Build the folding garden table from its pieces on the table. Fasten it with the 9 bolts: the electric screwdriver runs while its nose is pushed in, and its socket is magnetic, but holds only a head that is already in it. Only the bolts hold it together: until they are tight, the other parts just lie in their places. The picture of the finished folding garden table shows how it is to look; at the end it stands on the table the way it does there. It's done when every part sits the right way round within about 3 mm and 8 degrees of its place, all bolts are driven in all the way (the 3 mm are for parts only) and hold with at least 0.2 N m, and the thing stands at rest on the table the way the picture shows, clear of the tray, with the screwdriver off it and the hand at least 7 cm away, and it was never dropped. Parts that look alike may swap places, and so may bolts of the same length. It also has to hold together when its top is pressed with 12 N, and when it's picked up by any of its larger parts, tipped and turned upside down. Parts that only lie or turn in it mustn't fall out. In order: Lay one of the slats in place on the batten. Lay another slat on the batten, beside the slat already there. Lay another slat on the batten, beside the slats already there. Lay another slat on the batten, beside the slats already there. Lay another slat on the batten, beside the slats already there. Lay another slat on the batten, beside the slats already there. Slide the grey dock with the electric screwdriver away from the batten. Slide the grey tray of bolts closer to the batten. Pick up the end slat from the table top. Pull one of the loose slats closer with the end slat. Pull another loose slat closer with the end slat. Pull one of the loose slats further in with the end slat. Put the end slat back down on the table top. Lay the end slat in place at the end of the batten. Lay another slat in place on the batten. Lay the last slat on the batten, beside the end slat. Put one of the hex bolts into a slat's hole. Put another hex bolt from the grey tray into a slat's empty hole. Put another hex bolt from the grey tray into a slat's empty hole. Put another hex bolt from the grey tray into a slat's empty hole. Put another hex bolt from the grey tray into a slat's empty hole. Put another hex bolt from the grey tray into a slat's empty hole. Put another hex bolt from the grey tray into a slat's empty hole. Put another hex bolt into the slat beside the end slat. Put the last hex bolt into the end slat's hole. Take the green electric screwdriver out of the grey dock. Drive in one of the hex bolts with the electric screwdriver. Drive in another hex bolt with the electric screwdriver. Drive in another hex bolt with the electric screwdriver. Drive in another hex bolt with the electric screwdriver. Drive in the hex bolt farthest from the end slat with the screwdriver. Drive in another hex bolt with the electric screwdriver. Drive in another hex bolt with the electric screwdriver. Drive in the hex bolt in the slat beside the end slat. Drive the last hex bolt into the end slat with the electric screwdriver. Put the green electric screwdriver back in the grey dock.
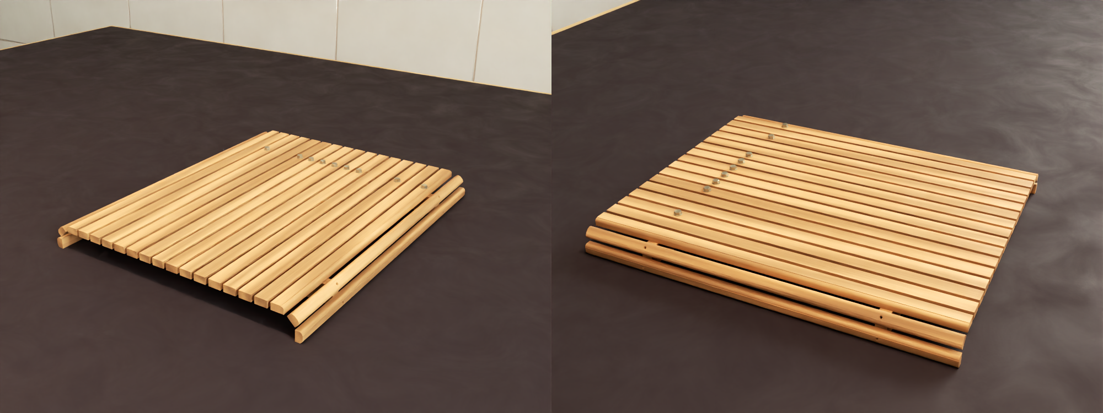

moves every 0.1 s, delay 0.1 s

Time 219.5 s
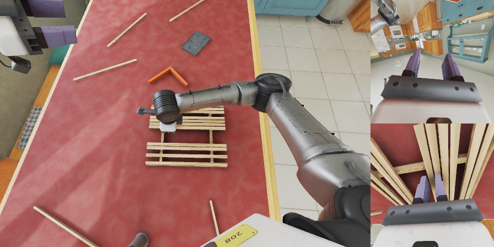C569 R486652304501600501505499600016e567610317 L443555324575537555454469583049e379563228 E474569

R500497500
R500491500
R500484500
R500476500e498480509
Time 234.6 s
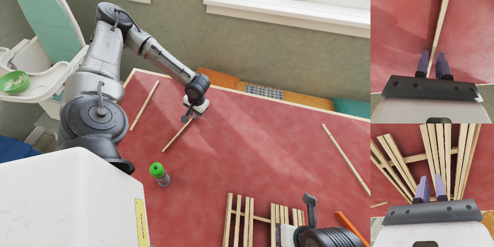C561 R571637234501600499597499475016e572598153 L510654348497600502421497562019e442571376 E576562

L500505500
hold
hold
L500500500500500500480
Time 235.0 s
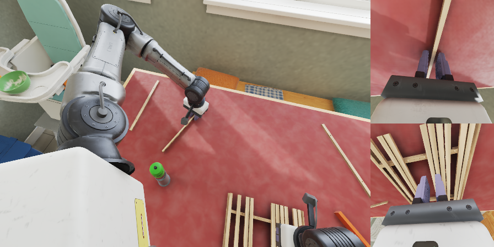C561 R571637234501600499597499475016e572598153 L510656348497600502421497561019e443572376 E576562

hold
hold
hold
hold
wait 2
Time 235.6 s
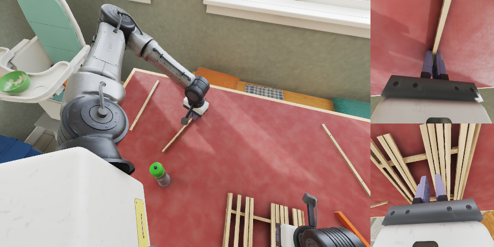C561 R571637234501600499597499475016e572598153 L510656348497600502421497561006e443572376 E576562

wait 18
L500499500
L500496500
L500490500
L502481498499499500500
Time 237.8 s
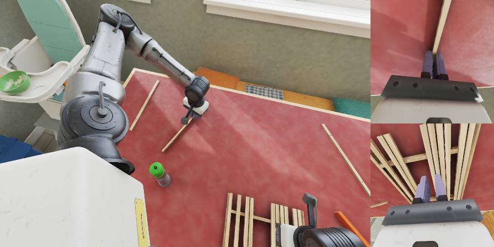C561 R571637234501600499597499475016e572598153 L510655348497600502421497561005e443572376 E576562

L504473495497496500500
L510466488493489499500
L517463480488481499500
L523466469482473500500
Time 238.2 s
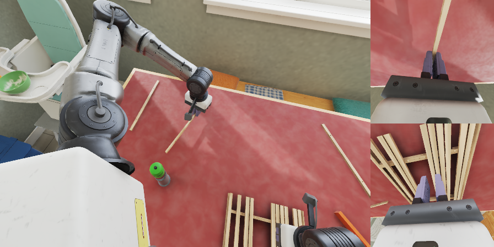C561 R571637234501600499597499475016e572598153 L513643344499600495415501552005e441569376 E576562

L527471461478468502500
L528476455475465504500
L527480453473464507500
L526483452472465510500
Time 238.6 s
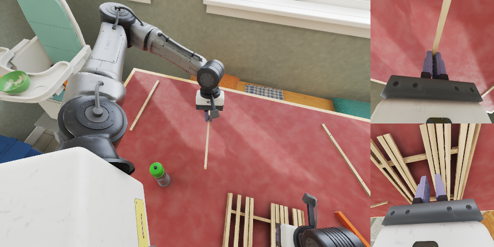C561 R571637234501600499597499475016e572598153 L525631325506591460400506499005e448571377 E576562

L526485452472466513500
L527484452470467517500
L528483451468469520500e528514498
L528481451468472522500
